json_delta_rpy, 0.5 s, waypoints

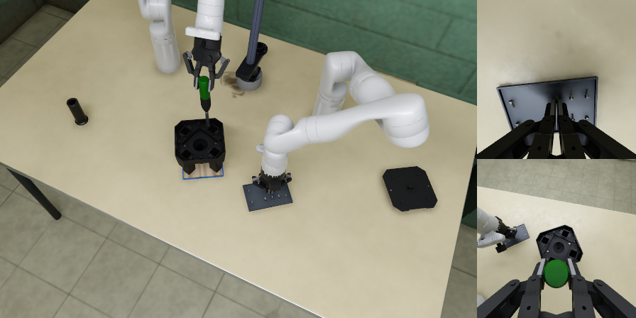R 328 -1 1086, 50 11 -86, 21 -98 0, 31. L 410 265 788, 0 0 -100, -53 85 0, 2. Camera 1017 433 1987, -47 -22 -85, -43 90 1

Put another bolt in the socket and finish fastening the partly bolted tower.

{"right": {"position": {"x": -0.2, "y": -0.4, "z": 10.8}, "rotation": {"roll": 0.3, "pitch": 0.2, "yaw": 0.0}, "grip": 0.00}, "left": {"position": {"x": -0.1, "y": 0.1, "z": -0.9}, "rotation": {"roll": 0.0, "pitch": 0.1, "yaw": 0.2}, "grip": 0.00}}
